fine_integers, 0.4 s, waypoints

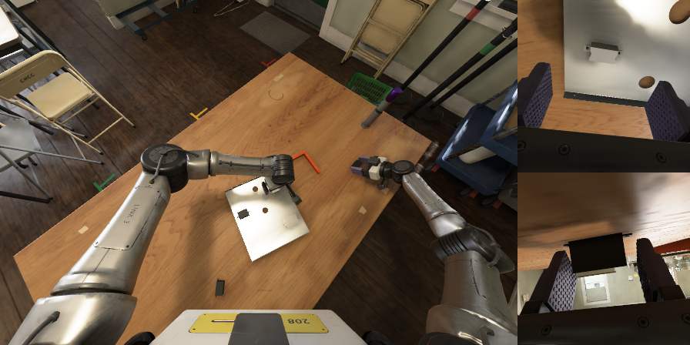R 546 -471 27, 48 55 -68, -75 66 1, 61. L 424 -75 99, 0 -1 -100, -40 92 0, 94. Base. Head 0 69. Camera 216 0 777, 36 0 -93, 0 -100 0
54602,-47075,2746,-9619,21529,4358,6082,42415,-7507,9891,6437,-30719,88,9400,0,0,0,19,12000

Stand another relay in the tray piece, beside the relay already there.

54821,-46894,2578,-11627,25905,1983,6082,42452,-7489,9908,6438,-30721,84,9400,13,-18,-1,27,12000
